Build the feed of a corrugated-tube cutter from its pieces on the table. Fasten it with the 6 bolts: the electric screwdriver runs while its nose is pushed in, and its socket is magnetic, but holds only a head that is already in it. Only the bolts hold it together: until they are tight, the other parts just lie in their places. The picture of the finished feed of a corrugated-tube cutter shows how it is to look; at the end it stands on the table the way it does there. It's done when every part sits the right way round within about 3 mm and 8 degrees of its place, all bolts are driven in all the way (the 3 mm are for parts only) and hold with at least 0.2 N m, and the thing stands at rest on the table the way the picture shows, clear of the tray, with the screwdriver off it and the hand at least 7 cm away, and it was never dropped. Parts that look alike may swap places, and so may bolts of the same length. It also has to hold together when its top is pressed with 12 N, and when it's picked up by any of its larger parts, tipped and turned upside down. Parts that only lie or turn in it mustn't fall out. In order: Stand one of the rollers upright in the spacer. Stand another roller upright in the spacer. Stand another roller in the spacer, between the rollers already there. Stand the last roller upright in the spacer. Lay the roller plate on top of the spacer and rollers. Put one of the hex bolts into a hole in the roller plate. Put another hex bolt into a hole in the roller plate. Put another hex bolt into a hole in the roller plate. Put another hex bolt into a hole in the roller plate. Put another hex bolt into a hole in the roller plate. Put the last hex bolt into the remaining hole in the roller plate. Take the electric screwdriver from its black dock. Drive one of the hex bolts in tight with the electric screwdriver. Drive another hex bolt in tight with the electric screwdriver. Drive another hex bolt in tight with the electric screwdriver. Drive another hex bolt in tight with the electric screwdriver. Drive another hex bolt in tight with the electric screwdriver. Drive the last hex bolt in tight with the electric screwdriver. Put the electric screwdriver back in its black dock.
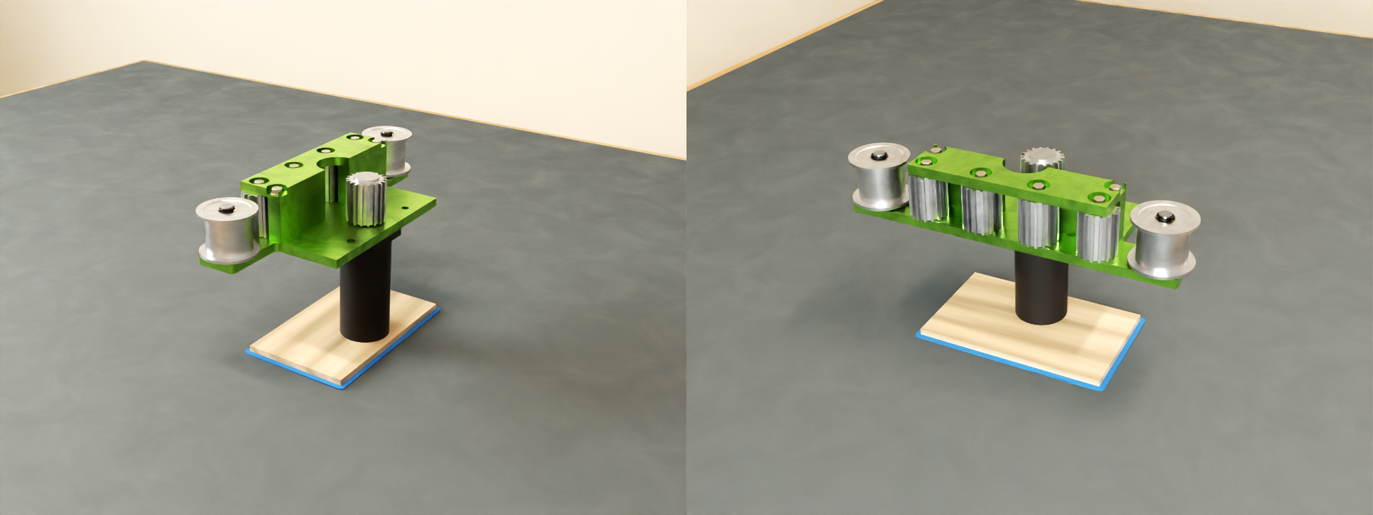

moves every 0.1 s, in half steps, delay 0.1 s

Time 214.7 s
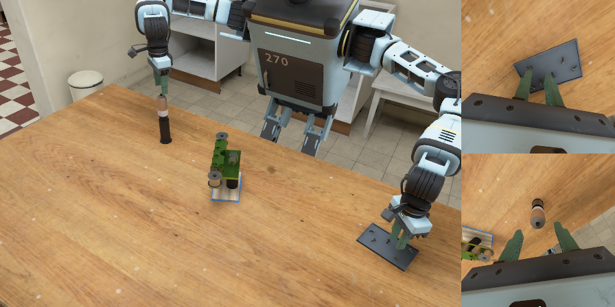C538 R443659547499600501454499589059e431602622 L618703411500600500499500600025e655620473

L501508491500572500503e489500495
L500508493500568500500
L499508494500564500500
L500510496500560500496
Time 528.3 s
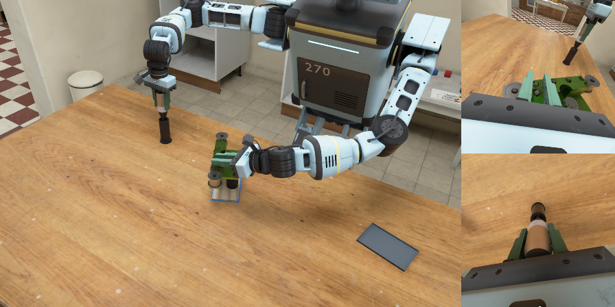C538 R442676546500600500416500554037e467612618 L493674467416534542545500589018e614646460

R503434499 L542478482489500476500
R507428497e502480501 L551478480487502473508
R513426491 L558484475486502470500
R521428482 L565490472484500469506
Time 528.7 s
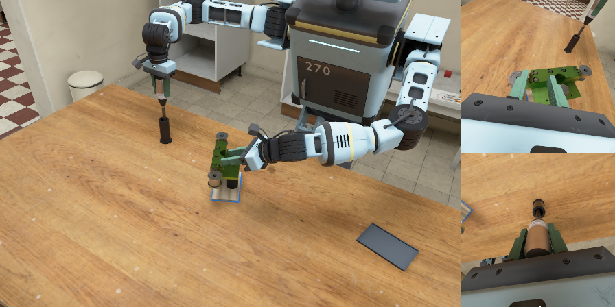C538 R443660545499600500416500554037e467608618 L503669462424553538545500589036e620630452

R532438475 L570508471484500466500
R543434466 L570502468483500468500
R556444457e494474468 L569506470484500466500
R564452448 L569506473484500466500
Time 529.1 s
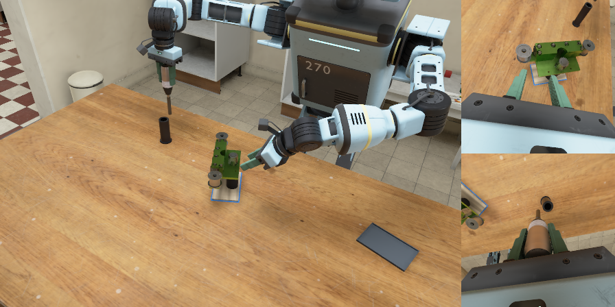C538 R453647539500600500416499554037e466605613 L518671456440574530545500589042e627617448

R569460439 L570506471483502468500
R573470437500500500500e496472443 L571514469484502466505
R576472437 L570508468484500466500e510458495
R577476438e502470437 L570504468483500468497
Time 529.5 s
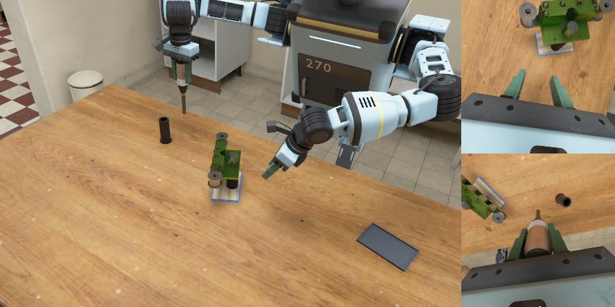C538 R466640527499600500416499554037e465600604 L532671450458588521545500589047e630609447

R579488439 L575516472485500464500e510472495
R577476430496498502500e511458431 L566488466483500470500
R575508438 L575520474485500467500e507484497
R571494433e517470432 L555484469484502473500
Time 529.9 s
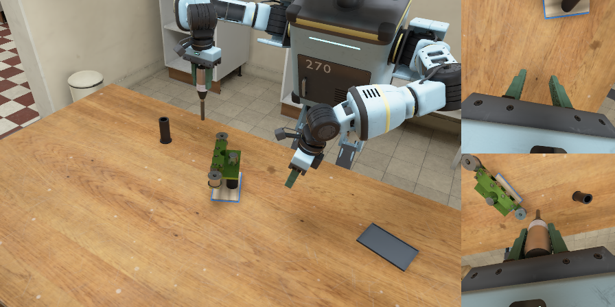C538 R483637513498600500416498554037e466596589 L548674443481598510545500589044e632602447

R563528450 L554514482491500473500
R553512450 L533486481489500484500
R541528465 L528502489492500486500
R530526474 L516500494496500491500
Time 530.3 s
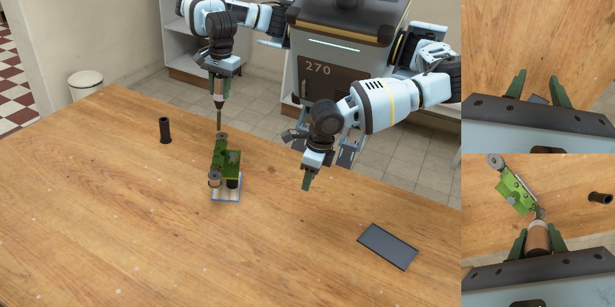C538 R497642500498600500416499554037e470593572 L558674438498600501545500589044e633596448

R520518484e506500483 L509498496499500494500
R511514493
R506506499
hold
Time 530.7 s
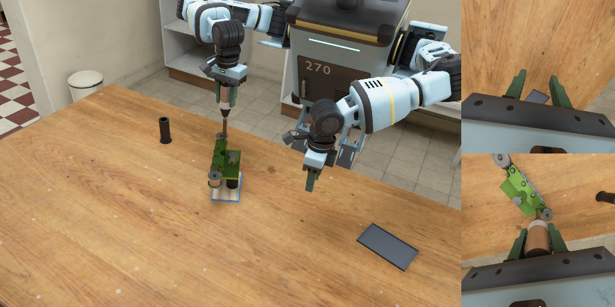C538 R500646498498600500416499554037e470593569 L559673438500600501545499589044e633596448

R500498500
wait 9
R498506499501500498500
R499516497
R499524497501500498500
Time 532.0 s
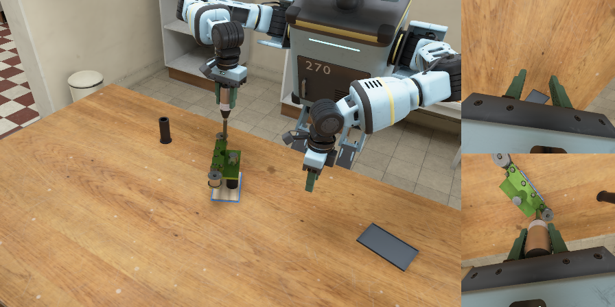C538 R500648498499600500416499554037e470594569 L559673438500600501545499589044e632596448

R500524500
R498522499
R497514501
hold
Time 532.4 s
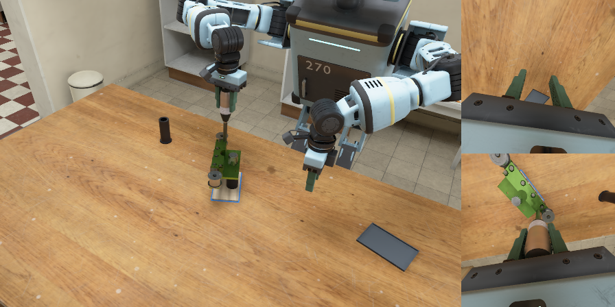C538 R500650498499600501415499553037e470595568 L560673438500600501545499589044e632596448

R500510500
R500512500
hold
hold
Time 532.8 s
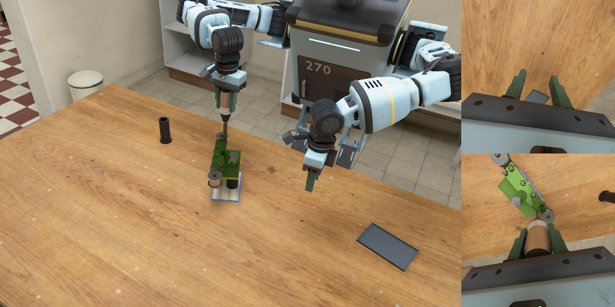C538 R500650498499600501416499553037e470595568 L560673438500600501545499589044e632596448

hold
hold
hold
R500512500
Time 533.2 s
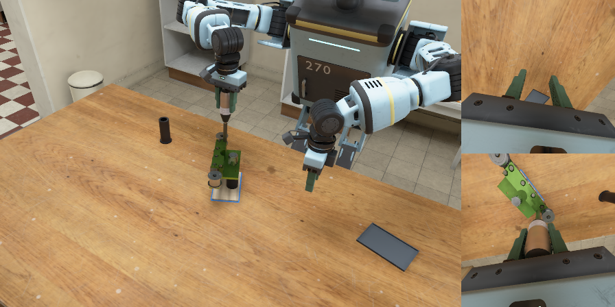C538 R500650498499600501416499553037e470595568 L559673438500600501545499589044e632596448

hold
hold
hold
R498512499
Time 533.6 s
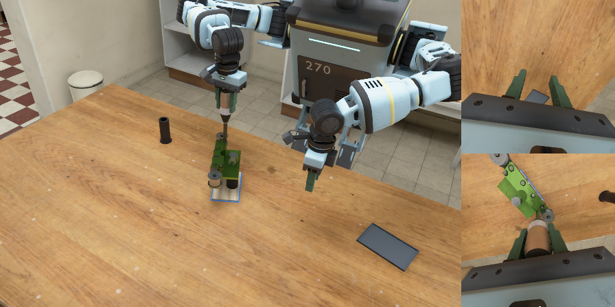C538 R500650498499600501416499553037e470596568 L559673438500600501545499589044e632596448

hold
R500512500
hold
hold
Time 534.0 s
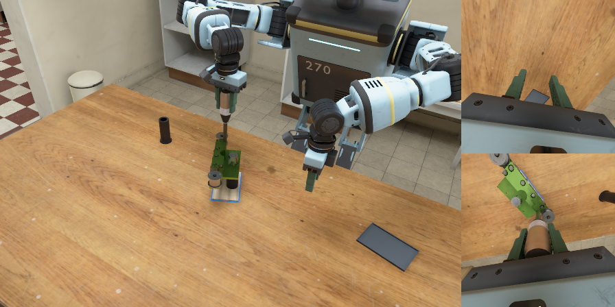C538 R500650498499600501416499553037e470596568 L560673438500600500545499589044e632596448

hold
hold
hold
R500512500
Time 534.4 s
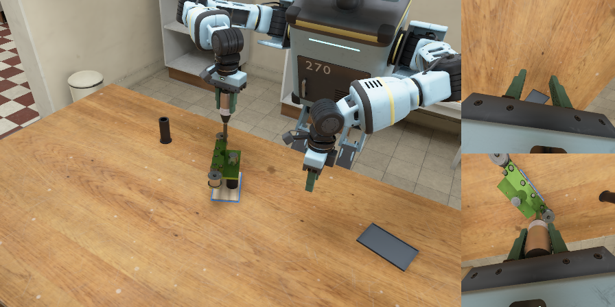C538 R500651498499600501416499553037e470596568 L560673438500600501545499589044e632596448

hold
hold
hold
hold
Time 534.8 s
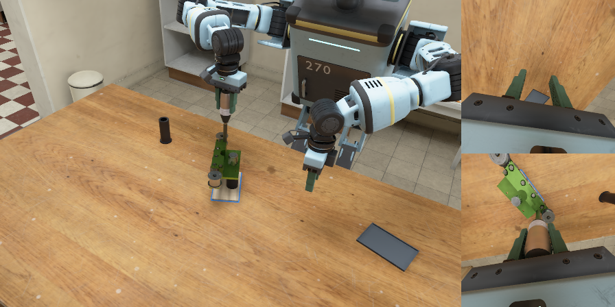C538 R500651498499600501415499553037e470596568 L559673438500600500545499589044e632596448

hold
hold
hold
hold
hold
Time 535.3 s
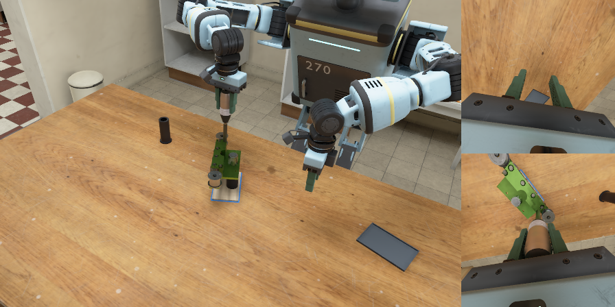C538 R500651498499600501416499553037e470596568 L560673438500600501545499589044e632596448

Re490650482
hold
R494510501
hold
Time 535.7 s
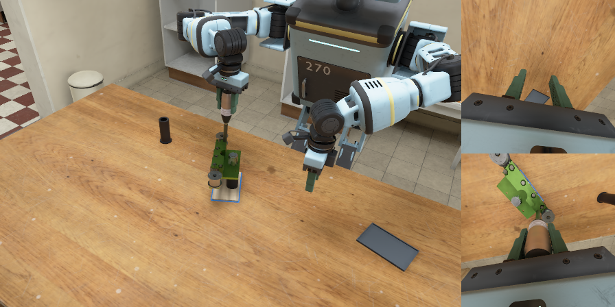C538 R500651498499600501415498553037e469613565 L560673438500600500545499589044e633596448

hold
hold
hold
hold
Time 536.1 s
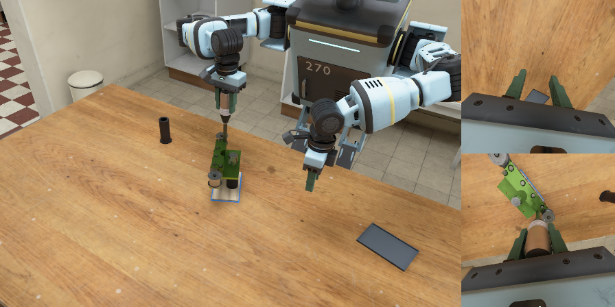C538 R500651498500600500416499554037e469614566 L560673438500600500545499589044e633596448

hold
hold
R500506500
R500500500e501488503
R500490500e500474504
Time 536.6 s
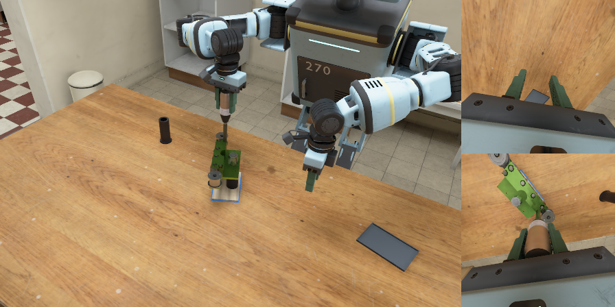C538 R500650498500600500416499554037e469614566 L560673438500600501545499589044e633596448

R498482499
R491476499
R484472499
R478488501
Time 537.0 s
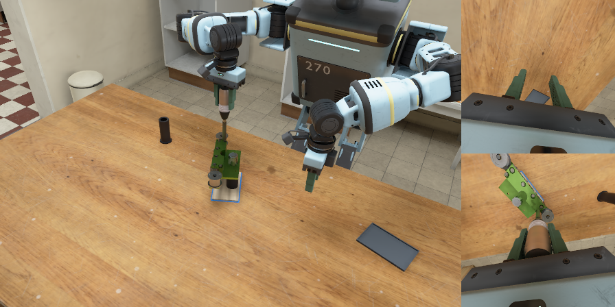C538 R498646498500600500416499554037e469609566 L559673438500600500545499589044e632596448

R478500501
R486504500
R494502498
hold
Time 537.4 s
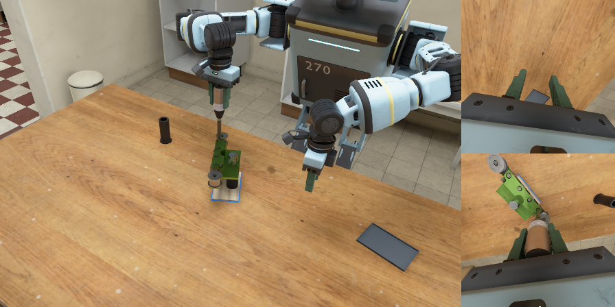C538 R495647498500600500416500554037e469610568 L559673438500600501545499589044e632596448

hold
R502500501
hold
hold
hold
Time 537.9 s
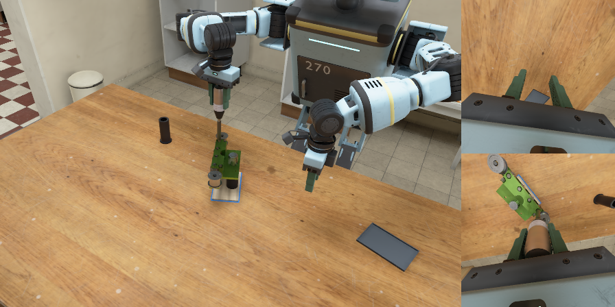C538 R495647498500600500416499554037e469610568 L559673438500600501545499589044e632596448

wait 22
R500504500
R501512498
R500518500501500498500
R500520500
R500518500
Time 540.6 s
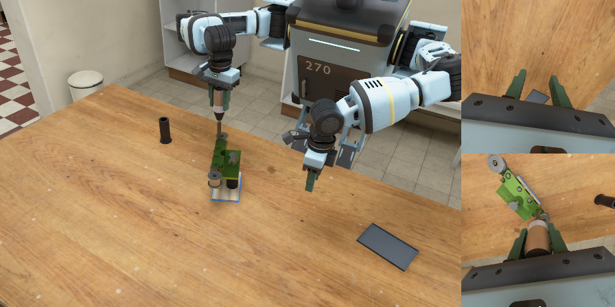C538 R495648497500600500416500554037e469611568 L559673438500600500545499589044e632596448

hold
hold
R500510500
hold
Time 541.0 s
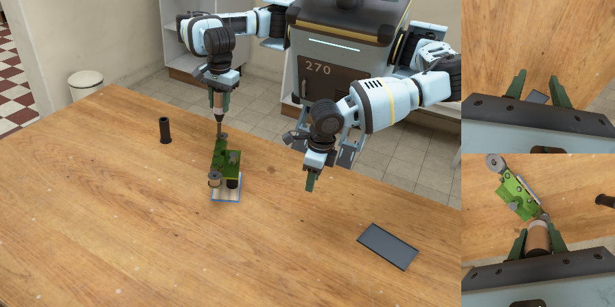C538 R495650497500600501416500554037e469611568 L559673438500600501545499589044e632596448

R500512500
hold
hold
R500512500
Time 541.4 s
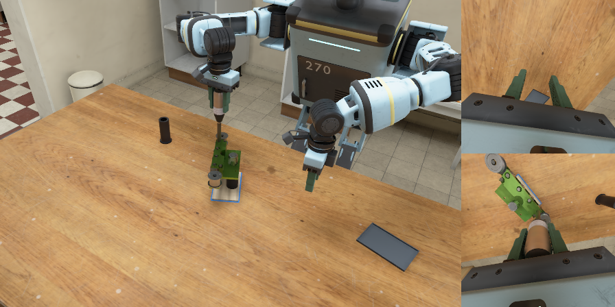C538 R495650497500600501416500554037e469611568 L560673438500600501545499589044e632596448

hold
R500512500
hold
R500512500
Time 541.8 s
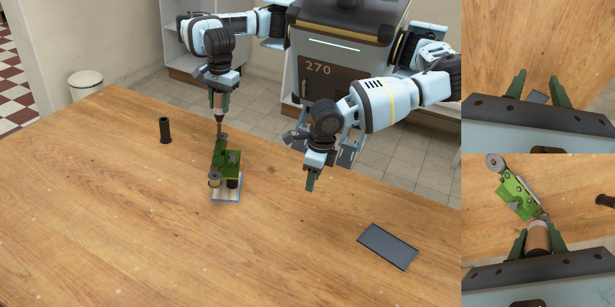C538 R495650497500600501416500554037e469611567 L560673438500600501545499589044e632596448

hold
R500512500
hold
R500512500
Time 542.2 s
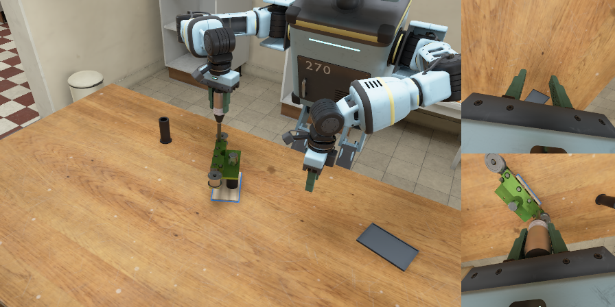C538 R495650497500600501416500554037e469611567 L560673438500600501545499589044e632596448

R500514500
hold
R500512500
hold
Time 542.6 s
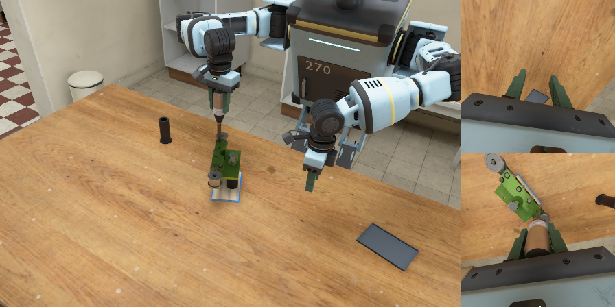C538 R495650497500600501416500554037e469612568 L560673438500600500545499589044e632596448

hold
hold
hold
R500512500
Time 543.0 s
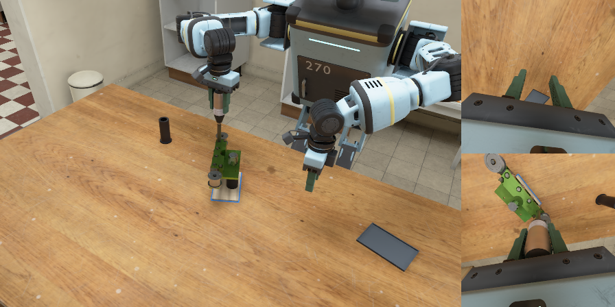C538 R495651497500600501416500554037e469612568 L560673438500600501545499589044e632596448

hold
hold
hold
hold
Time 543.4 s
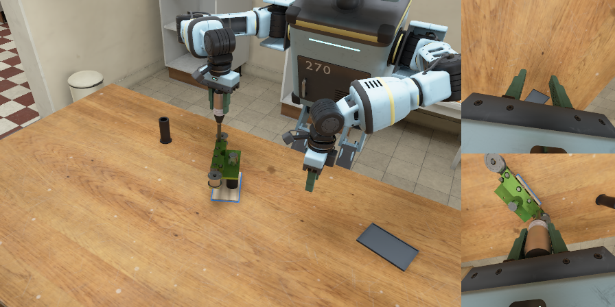C538 R495651497500600501415500553037e469612568 L560673438500600500545499589044e632596448

hold
hold
hold
hold
Re509572486
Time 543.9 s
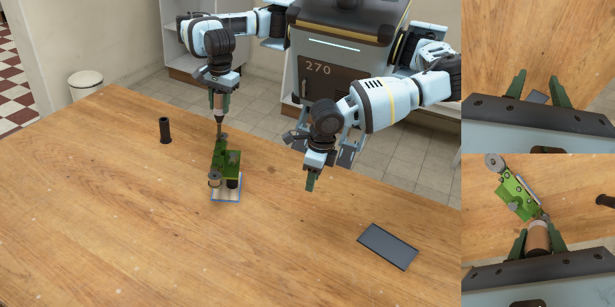C538 R495651497500600501416500554037e469612568 L560673438500600500545499589044e632596448

hold
hold
hold
hold
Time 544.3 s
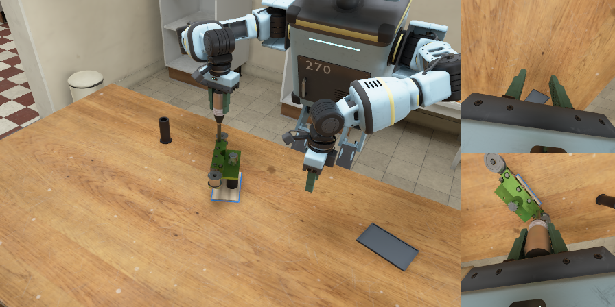C538 R495651497500600501416500554037e470620566 L559673438500600501545499589044e632596448

hold
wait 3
R500508500
R500502500e498492503
R500492500e495476504
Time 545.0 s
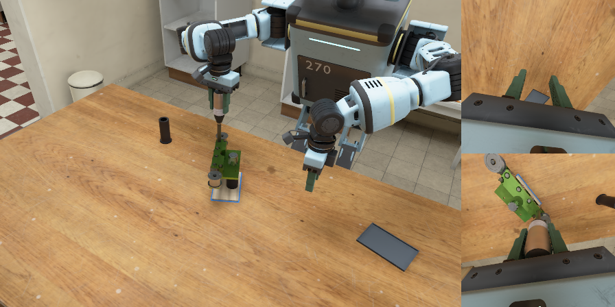C538 R495651497500600501416500554037e470620566 L560673438500600501545499589044e632596448

R500484500e495468504
R500478493e501464498
R499474483e504460490
R497484472e507464481
